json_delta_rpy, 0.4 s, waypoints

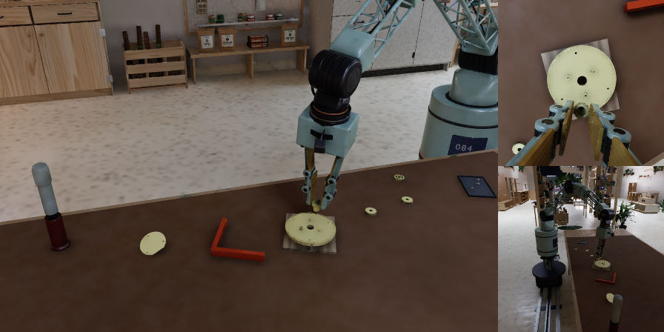R 852 -497 98, -11 -5 -99, -24 -97 7, 25. Base. Camera 1828 -429 736, -84 -21 -49, -24 97 0

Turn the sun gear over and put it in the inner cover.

{"arm": {"position": {"x": 33.6, "y": -10.8, "z": -14.8}, "rotation": {"roll": 2.3, "pitch": -7.9, "yaw": -5.2}, "grip": 0.11}}
